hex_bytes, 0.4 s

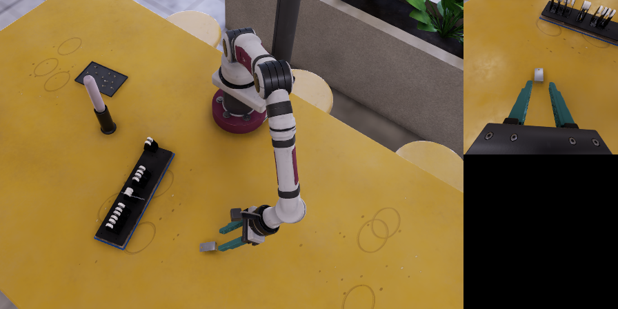R -17 1064 394, -61 79 1, 4 2 100, 35. Camera 1875, 0 85 52, 100 0 0

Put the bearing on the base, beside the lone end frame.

7F57F084F849875776908
